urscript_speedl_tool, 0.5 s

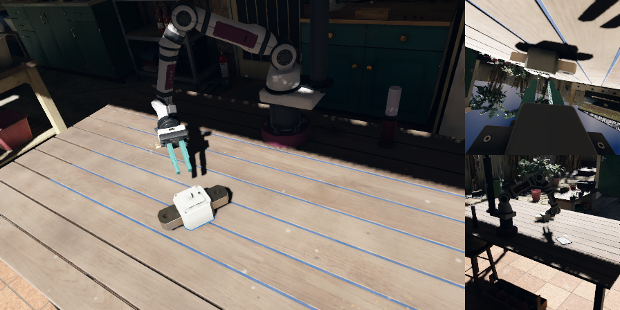R -220 558 728, 28 41 -87, 93 12 36, 22. Camera 650, -8 59 80, 99 14 0

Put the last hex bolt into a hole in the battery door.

speedl(in_tool([0.049, -0.015, -0.107, 0.47, 0.43, 0.30]), a=5)
rq_move(178)
